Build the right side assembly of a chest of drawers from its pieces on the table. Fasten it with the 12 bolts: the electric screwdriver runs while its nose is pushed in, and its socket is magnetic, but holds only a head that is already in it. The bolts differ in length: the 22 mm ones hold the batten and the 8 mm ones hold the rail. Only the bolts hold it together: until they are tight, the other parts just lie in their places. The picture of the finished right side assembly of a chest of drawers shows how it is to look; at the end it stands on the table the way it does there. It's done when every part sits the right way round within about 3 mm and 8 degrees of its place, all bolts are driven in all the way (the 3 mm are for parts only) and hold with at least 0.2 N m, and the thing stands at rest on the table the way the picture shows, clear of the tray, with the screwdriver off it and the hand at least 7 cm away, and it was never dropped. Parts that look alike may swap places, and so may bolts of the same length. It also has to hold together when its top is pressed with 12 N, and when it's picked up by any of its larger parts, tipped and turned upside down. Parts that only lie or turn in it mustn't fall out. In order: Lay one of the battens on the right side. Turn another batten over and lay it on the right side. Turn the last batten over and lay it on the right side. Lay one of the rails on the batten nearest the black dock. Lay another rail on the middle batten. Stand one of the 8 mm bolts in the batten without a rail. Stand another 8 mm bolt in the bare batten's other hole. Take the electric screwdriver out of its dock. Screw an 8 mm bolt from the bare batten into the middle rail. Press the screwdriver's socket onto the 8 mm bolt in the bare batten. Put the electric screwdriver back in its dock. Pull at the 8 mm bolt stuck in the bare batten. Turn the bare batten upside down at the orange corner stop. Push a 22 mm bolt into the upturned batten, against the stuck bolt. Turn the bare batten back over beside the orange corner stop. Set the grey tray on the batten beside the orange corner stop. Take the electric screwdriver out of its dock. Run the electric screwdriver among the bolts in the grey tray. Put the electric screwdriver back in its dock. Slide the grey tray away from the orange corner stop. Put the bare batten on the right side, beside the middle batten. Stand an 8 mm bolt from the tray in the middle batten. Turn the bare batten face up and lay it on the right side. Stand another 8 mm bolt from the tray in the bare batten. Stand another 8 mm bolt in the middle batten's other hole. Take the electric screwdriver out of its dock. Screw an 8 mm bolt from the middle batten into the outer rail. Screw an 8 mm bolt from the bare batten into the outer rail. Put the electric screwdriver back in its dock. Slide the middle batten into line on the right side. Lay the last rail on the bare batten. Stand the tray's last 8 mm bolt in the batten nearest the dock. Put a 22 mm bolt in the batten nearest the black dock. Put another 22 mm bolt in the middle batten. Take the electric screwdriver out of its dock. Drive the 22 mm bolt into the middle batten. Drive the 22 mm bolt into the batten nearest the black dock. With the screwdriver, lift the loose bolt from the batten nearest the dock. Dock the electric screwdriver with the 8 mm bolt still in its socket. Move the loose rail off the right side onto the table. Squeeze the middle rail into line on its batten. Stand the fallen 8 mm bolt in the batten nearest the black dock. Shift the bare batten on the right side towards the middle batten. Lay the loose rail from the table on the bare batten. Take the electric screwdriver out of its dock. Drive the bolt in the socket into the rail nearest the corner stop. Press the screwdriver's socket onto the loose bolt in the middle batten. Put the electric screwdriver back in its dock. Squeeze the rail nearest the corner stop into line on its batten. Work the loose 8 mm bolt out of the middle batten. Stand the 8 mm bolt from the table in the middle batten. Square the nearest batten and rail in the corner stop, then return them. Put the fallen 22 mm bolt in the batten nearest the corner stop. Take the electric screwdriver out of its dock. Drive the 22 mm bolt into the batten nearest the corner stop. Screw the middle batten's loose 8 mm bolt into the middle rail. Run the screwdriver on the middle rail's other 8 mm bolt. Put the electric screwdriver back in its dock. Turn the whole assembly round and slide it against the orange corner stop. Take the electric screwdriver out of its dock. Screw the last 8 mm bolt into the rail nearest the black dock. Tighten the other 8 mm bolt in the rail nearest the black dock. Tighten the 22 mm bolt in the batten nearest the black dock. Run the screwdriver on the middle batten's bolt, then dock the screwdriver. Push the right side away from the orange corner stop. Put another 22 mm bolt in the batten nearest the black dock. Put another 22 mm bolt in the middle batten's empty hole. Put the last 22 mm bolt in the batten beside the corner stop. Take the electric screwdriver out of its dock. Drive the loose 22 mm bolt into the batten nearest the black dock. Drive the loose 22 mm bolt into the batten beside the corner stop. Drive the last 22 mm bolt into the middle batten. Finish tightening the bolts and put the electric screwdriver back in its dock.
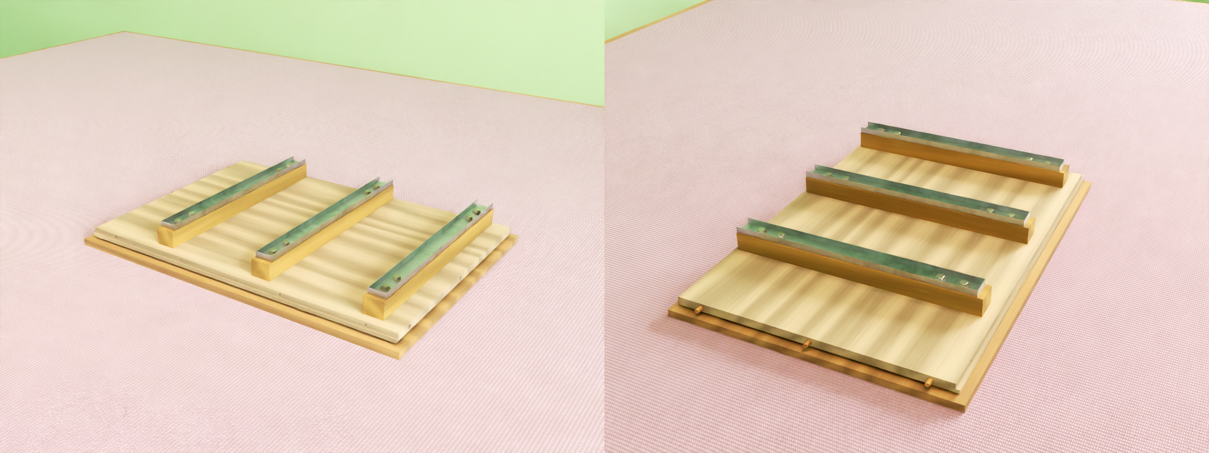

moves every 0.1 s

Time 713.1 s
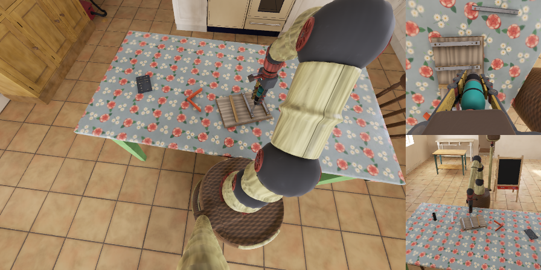C566 R575677382503600495524494403034e553541308

R498501506494501499500
R497502507494500498500
R496502507494500498500
R497502508493500498500
